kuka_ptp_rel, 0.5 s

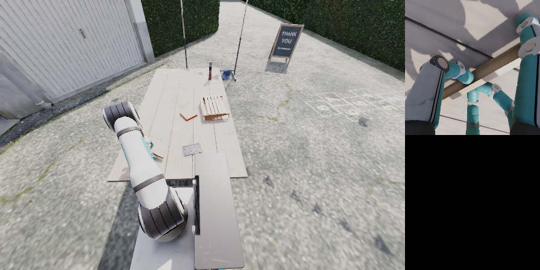R joints 61 59 84 0 37 58, 354 -522 784, 0 0 -100, -47 -88 0, 7, tips 0 -11 132, 90 -29 144, 6 10 133, -6 10 132, -93 -30 143. Torso joints 723. Base. Head -92 49. Camera -61 105 1667, -2 -66 -75, -100 3 0

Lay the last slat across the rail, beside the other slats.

PTP_REL {A1 0.10, A2 -8.76, A3 3.30, A4 0.01, A5 5.46, A6 -0.11}
GRIP(0.0)
SET_little({little_x 2.3, little_y 0.6, little_z 1.2})
